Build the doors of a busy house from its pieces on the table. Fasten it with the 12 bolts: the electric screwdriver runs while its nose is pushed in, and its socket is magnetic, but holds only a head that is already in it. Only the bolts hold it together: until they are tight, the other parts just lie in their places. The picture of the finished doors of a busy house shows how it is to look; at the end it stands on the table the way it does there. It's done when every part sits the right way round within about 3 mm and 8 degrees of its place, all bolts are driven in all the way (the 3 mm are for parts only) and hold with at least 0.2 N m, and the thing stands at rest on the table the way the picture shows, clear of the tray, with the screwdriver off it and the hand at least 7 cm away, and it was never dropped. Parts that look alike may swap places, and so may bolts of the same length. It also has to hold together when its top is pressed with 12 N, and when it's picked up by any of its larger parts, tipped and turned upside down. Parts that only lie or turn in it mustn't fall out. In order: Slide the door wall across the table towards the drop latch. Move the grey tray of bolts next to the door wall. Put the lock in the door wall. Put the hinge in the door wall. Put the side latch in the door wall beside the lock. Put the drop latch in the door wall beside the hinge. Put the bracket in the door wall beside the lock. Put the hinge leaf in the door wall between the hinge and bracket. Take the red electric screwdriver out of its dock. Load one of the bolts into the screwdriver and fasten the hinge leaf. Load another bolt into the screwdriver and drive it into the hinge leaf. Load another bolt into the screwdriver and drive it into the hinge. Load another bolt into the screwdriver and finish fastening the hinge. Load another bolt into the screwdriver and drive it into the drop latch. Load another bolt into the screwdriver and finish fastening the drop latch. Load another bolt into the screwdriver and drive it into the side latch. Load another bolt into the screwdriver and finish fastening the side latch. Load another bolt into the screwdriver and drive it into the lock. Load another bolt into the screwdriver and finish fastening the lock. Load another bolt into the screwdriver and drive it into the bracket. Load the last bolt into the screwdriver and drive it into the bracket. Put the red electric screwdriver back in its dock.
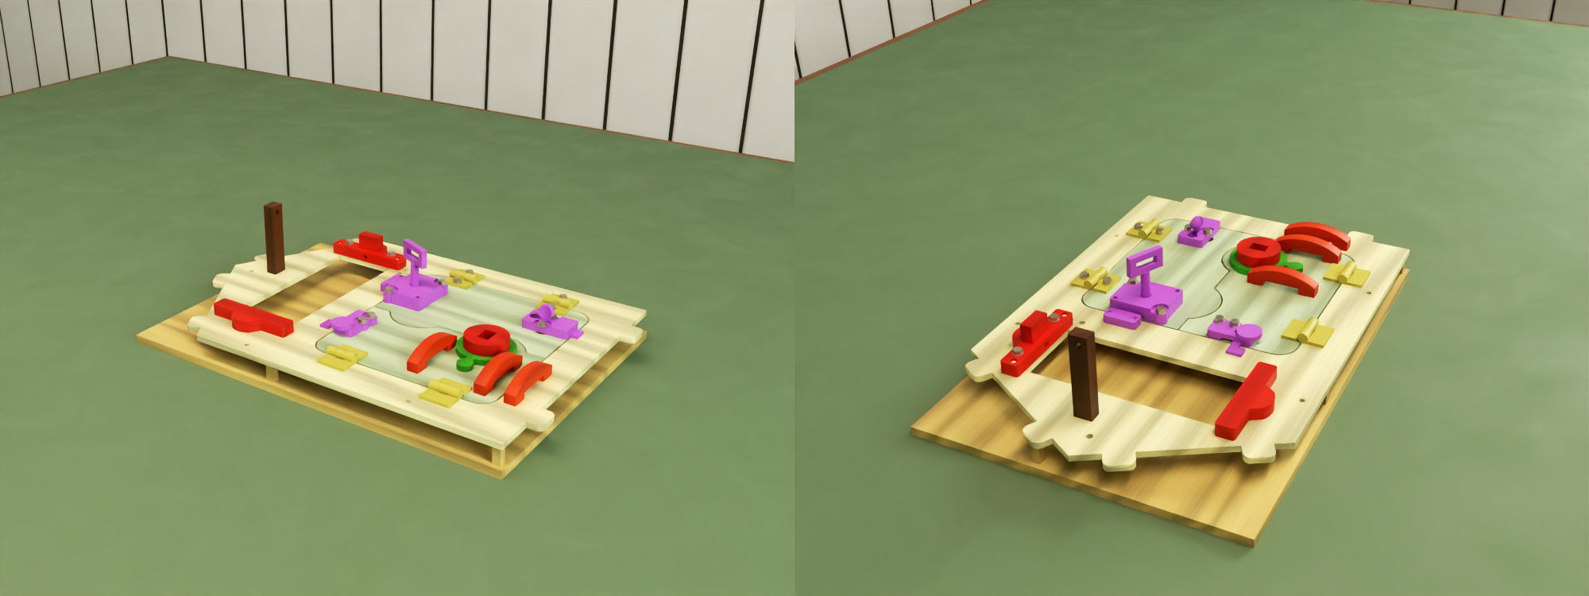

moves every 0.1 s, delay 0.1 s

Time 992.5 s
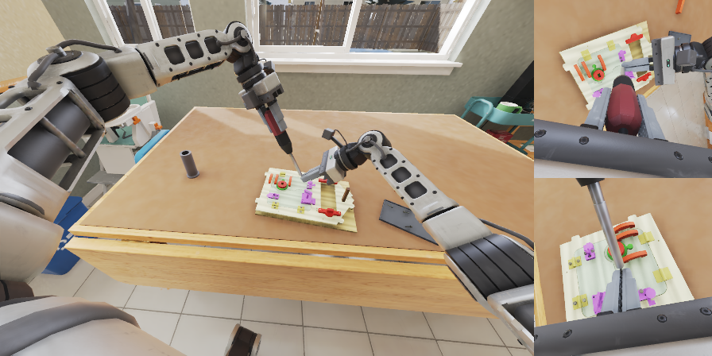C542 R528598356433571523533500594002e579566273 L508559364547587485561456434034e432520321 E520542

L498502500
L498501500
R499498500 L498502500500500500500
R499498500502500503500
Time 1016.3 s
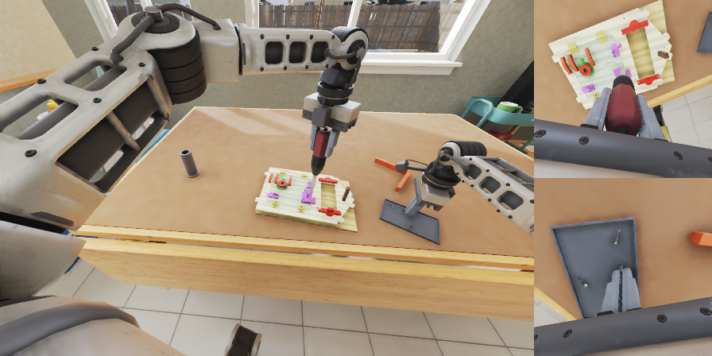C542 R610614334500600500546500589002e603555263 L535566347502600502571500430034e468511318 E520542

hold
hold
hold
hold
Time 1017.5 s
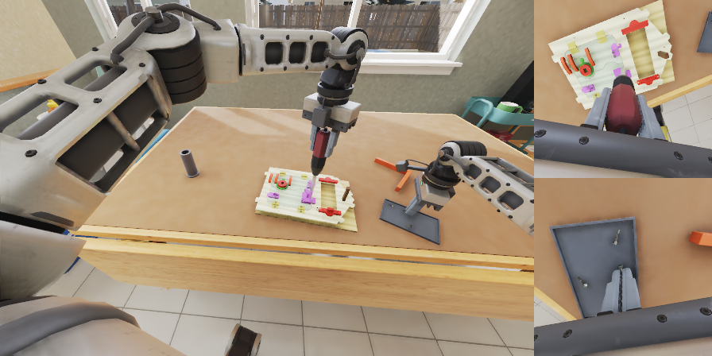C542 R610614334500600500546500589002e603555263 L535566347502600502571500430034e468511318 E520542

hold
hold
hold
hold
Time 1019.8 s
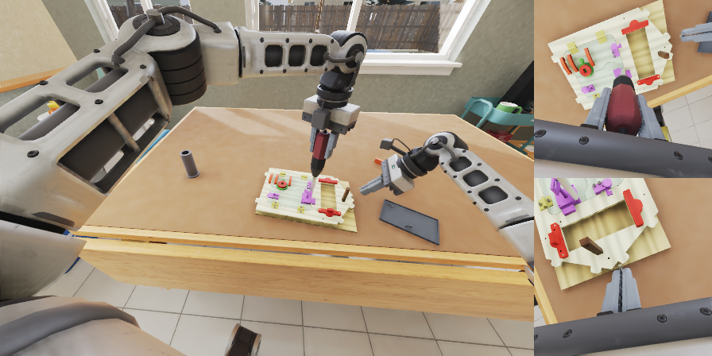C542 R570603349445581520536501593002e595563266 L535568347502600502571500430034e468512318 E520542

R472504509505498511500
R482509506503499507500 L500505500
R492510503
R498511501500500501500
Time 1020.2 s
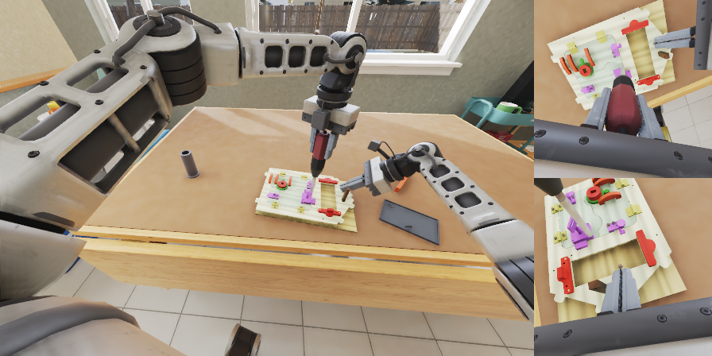C542 R560604352434571524534500594002e591565267 L535568347502600502571500430034e467512318 E520542

R500509501 L500505500
R500507501
L500505500
L500506501
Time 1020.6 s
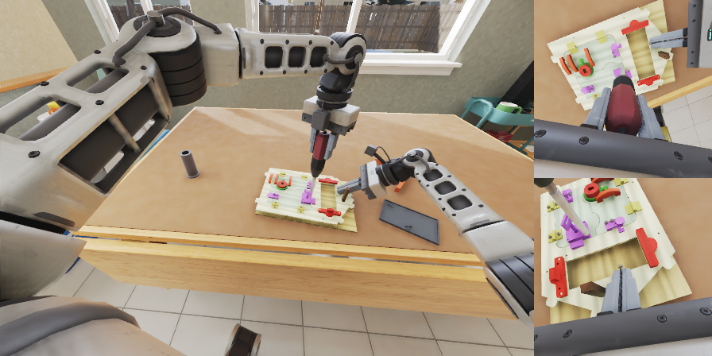C542 R559608352433571524533500594002e589566268 L535568348502600502571500430034e467512319 E520542

hold
hold
hold
L500506500
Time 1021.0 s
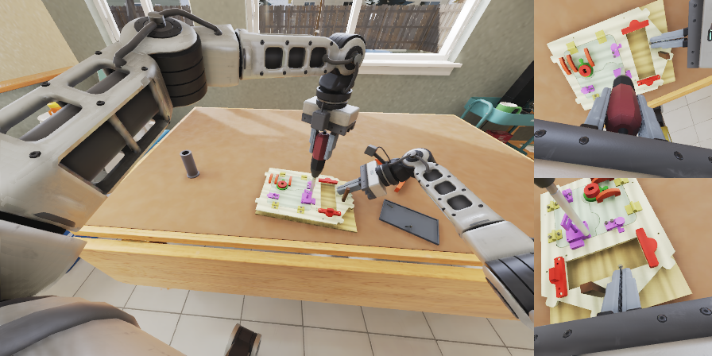C542 R559608352433571524533500594002e589566268 L535568348502600501571500430034e468512319 E520542

hold
hold
L500506500
hold
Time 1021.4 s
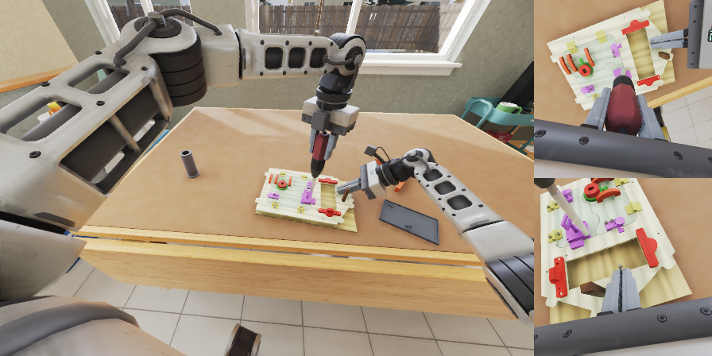C542 R559608352433571524533500594002e589566268 L535568348502600502572500430034e468512319 E520542

hold
hold
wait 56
L500505500
L500501500
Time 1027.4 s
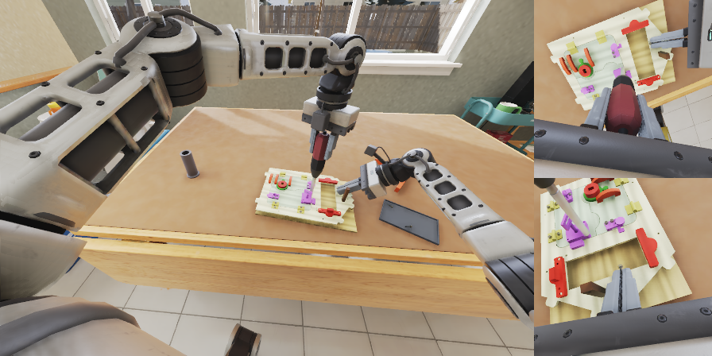C542 R559608352433571524533500594002e589566268 L535568348502600502571500430034e468512319 E520542

L500496500
L500492500
L500486501
L500474501
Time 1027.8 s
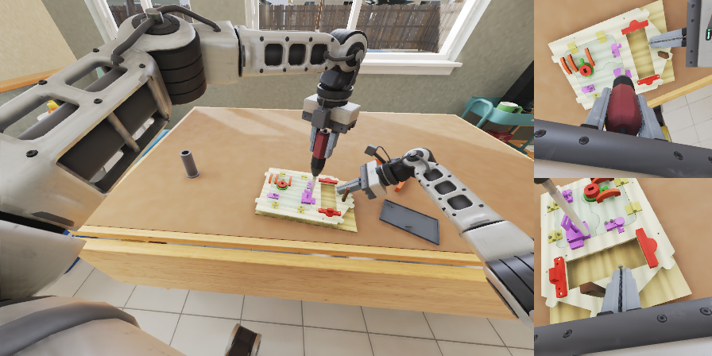C542 R559608352433570524533500594002e589566267 L534566347502600501571500430034e467511318 E520542

L499472501
L499482501
R501502499
R503495498
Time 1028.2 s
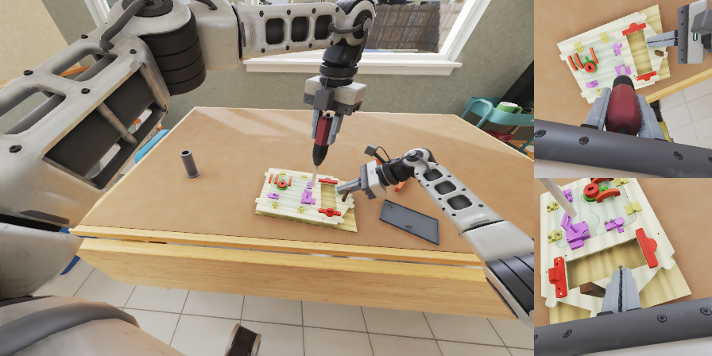C542 R559608352433571524533500594002e589566268 L534557348502600501571500430034e468507317 E520542

R504485497
R501474498 L500499499
R496469499
R492463501
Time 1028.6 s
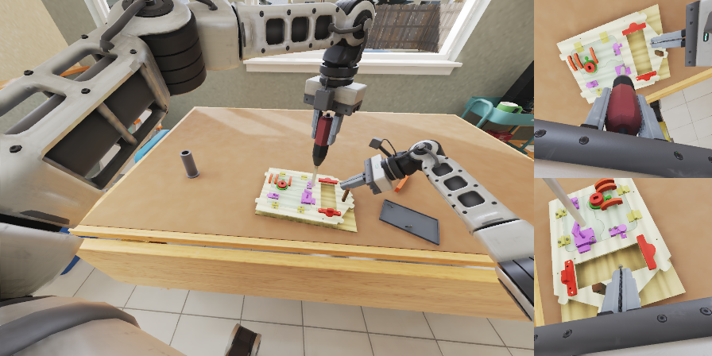C542 R559598351434571524534500594002e593564266 L534557348502600501571500430034e468507317 E520542

R487459502 L497497502499500498500
R481460503 L486491507497500493500
R474465504 L473487513496500488500
R464478506 L464490519495500485500
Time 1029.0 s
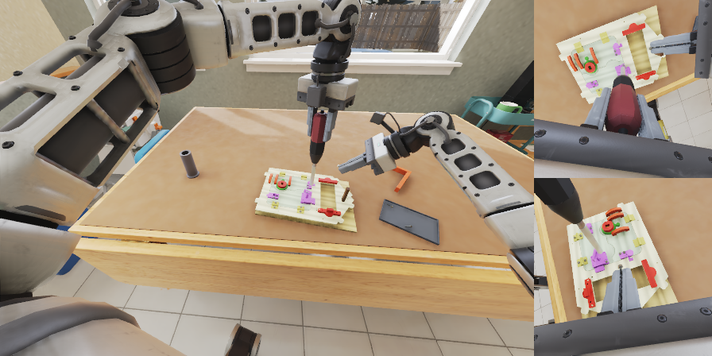C542 R553583352434571524534500594002e593559268 L530555350509600498571493430034e464508318 E520542

R459493507 L462495521494500484500
R461511507 L462496521493500483500
R468524505e481515504 L464495520494500483500
R476533503 L467497518495500485500e466513498
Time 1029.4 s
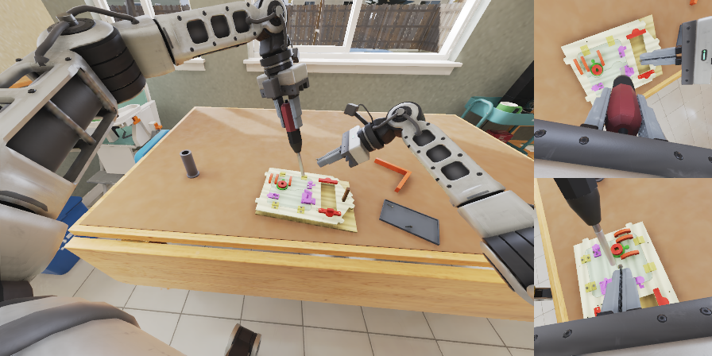C542 R536583355434571523533500594002e587558273 L514553359533594490566469432034e442512321 E520542

R483533502 L473501515495500488500
R488527502 L485507507497500492500
R491519501 L496512500
R495509500 L501508498500500499500
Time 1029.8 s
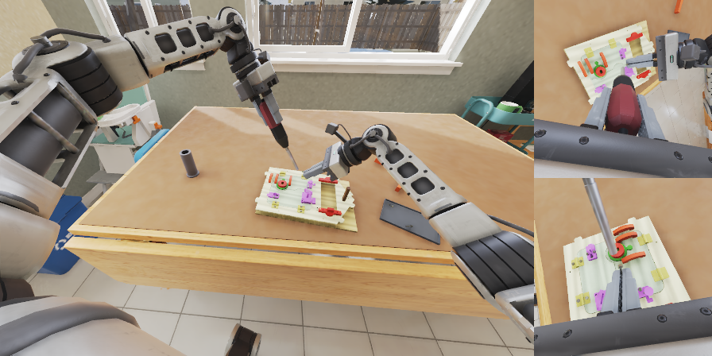C542 R529595356433571523533500594002e581564273 L505555364547587485560455434034e431518320 E520542

hold
hold
hold
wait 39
L502499500
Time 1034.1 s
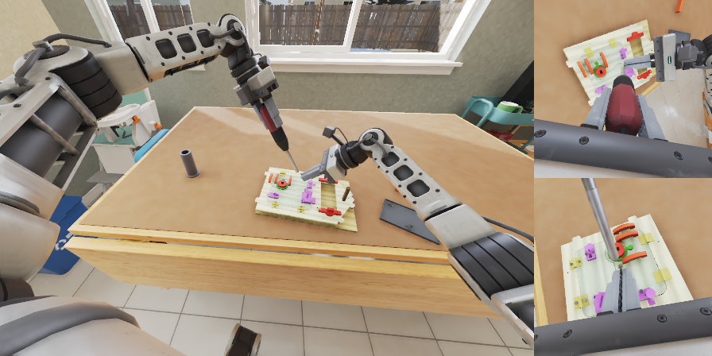C542 R528596356433571524534500594002e580565273 L505556363547587485560455434034e430519320 E520542

L504500500
L506500500
L506500500
L505501499
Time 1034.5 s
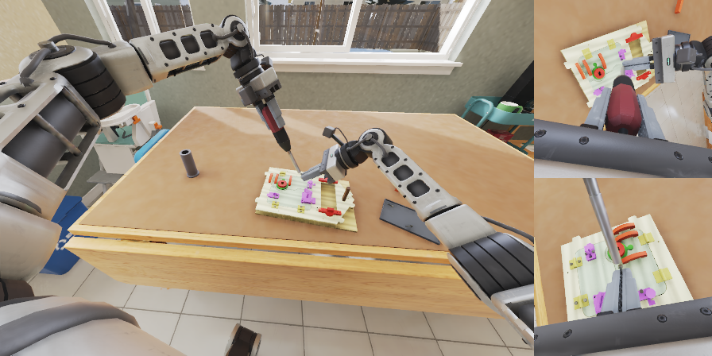C542 R528596356434571524534500594002e580565273 L507557364547587485560455434034e431519321 E520542

L503502499
L501502500
R500499500 L501501500
L500501500
